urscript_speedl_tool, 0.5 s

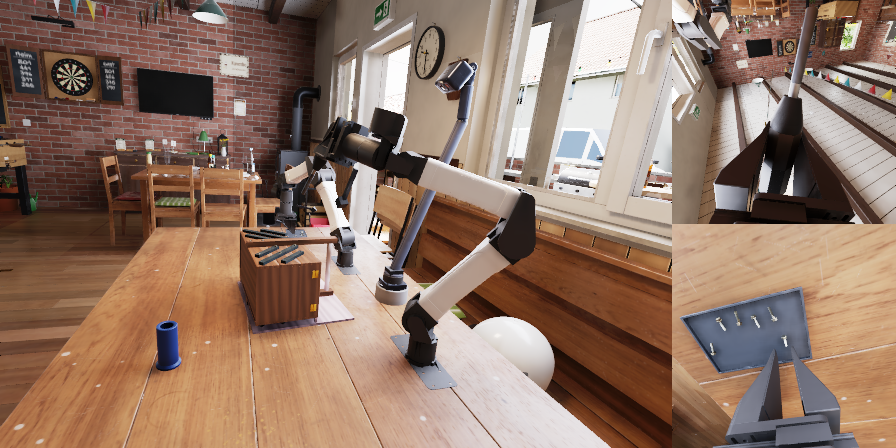R -170 454 1621, -3 100 3, 18 4 -98, 19. L -31 44 894, -61 -18 78, -73 -25 -63, 34. Camera 483, 2 24 97, 100 -7 0

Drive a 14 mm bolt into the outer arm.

speedl(in_tool([0.004, 0.007, 0.028, -0.06, 0.04, 0.02]), a=5) # right
rq_move(191) # right
speedl(in_tool([0.000, 0.000, 0.000, 0.00, 0.00, 0.00]), a=5) # left
rq_move(178) # left
